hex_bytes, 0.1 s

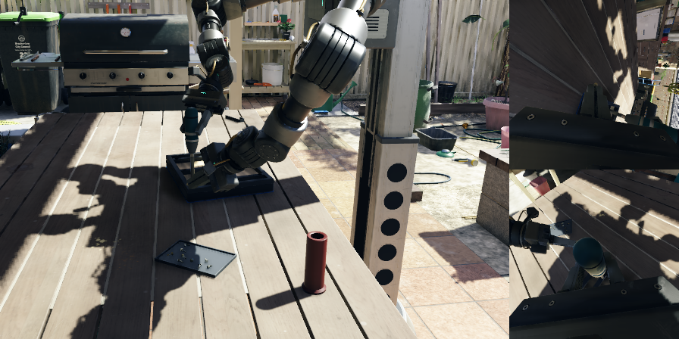R -164 351 1276, -32 63 -71, -91 0 41, 36. L -146 452 1140, -71 58 39, -34 -77 54, 2. Base. Camera 543, 1 34 94, 100 -2 0

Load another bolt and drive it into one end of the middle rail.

7FD7FD805800800800FF07D187783F77E862A01F4B800800800
